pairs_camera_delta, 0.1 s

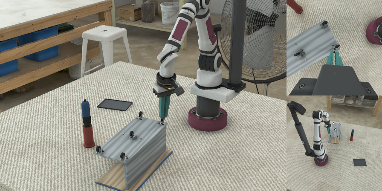R 75 69 1581, -3 82 58, 89 -24 39, 6. Camera 887, -3 -91 -41

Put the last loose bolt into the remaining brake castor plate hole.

position x=+1 y=+11 z=+9 rotation rx=-1.4 ry=+3.6 rz=+1.9 grip=-3
